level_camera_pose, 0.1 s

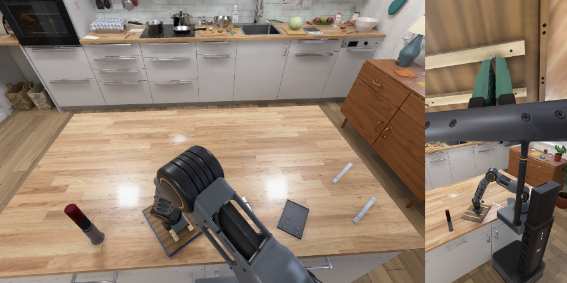R -122 794 377, 19 97 15, 62 0 -78, 5. Base. Camera 829, 0 68 73, 100 0 0
R469699344519597515562500422005 B500500500

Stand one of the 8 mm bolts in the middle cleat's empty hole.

R469699344519597515562500422000
